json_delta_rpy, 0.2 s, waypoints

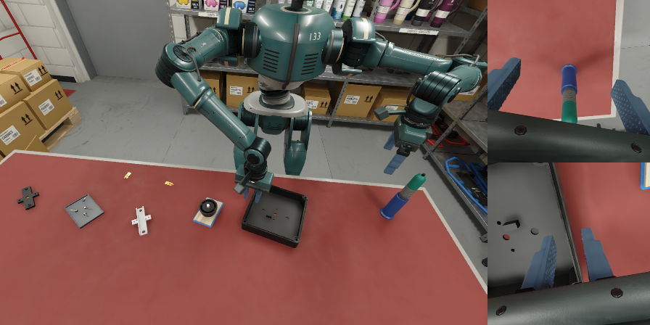R 449 -86 61, 0 0 -100, -27 -96 0, 29. L 410 291 258, 0 1 -100, -94 34 0, 100. Base. Camera 901 -111 677, -70 -2 -71, -8 100 5

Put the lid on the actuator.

{"right": {"position": {"x": -0.1, "y": -0.2, "z": -23.0}, "rotation": {"roll": 0.2, "pitch": 0.2, "yaw": -0.8}, "grip": 0.22}, "left": {"position": {"x": -0.2, "y": -0.6, "z": 0.0}}, "base": {"forward": 0.1, "left": 0.2, "turn_left": 0.0}}
